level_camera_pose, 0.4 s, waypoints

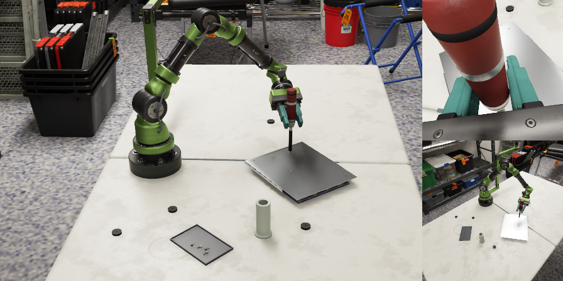R 218 871 1735, 16 44 -89, -98 0 -17, 34. Camera 1019, -2 47 88, 100 4 0
R555718684516544411402500483034

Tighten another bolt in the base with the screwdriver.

R555718684516544411402500482000
